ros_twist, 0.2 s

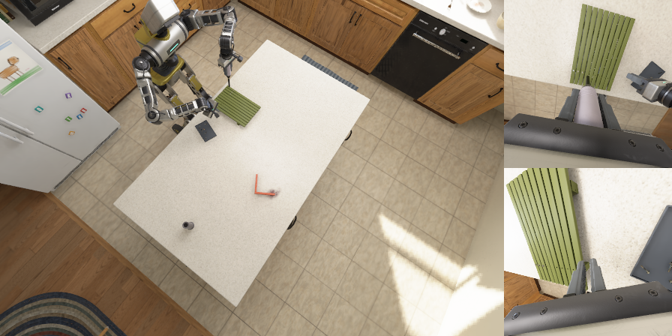R 473 -114 86, 8 42 -90, 3 -91 -42, 10. L 464 66 296, 0 0 -100, -8 -100 0, 34. Base. Camera 1066 -690 1364, -13 27 -95, 85 53 4

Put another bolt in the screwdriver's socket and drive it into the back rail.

right_twist: {linear: {x: -0.003, y: -0.143, z: -0.023}, angular: {x: -0.54, y: -0.44, z: 1.51}}
right_gripper: {position: 0.010}
left_twist: {linear: {x: 0.000, y: 0.000, z: 0.000}, angular: {x: 0.00, y: 0.00, z: 0.00}}
left_gripper: {position: 0.024}
cmd_vel: {linear: {x: 0.000, y: 0.000}, angular: {z: 0.00}}
